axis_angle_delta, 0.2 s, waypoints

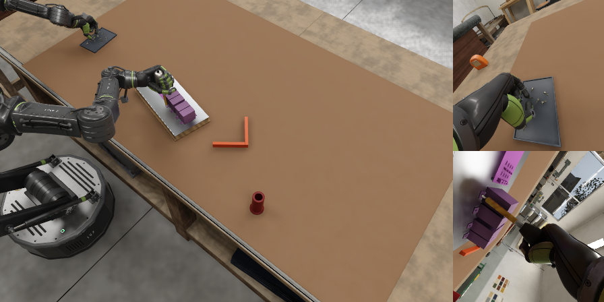R 518 -471 920, 15 -98 -9, 98 16 -9, 0, tips 36 64 103, 20 35 72, 6 34 72, -9 30 68, -20 29 66. L 609 150 779, 15 -16 -98, -86 -50 -5, 0, tips 17 -36 106, 18 -58 108, 7 -43 74, -10 -40 66, -21 -39 60. Base. Camera -36 -1171 1863, 42 35 -84, 64 -77 0

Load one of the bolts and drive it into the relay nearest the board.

right position: 0.0 0.0 -0.2; rotation: 1.00 0.08 0.04 0.4; thumb: -0.2 1.0 -0.6; index: 0.1 0.8 -1.8; middle: 0.1 0.7 -2.0; ring: -0.1 1.0 -2.0; little: -0.1 1.1 -1.9
left position: 0.0 0.0 0.0; gripper: 0.0; thumb: 0.0 0.0 0.1; index: 0.0 -0.1 0.0; middle: 0.0 0.0 0.0; ring: 0.0 0.0 0.0; little: 0.0 0.0 0.0
base: 0.0 0.0 0.0
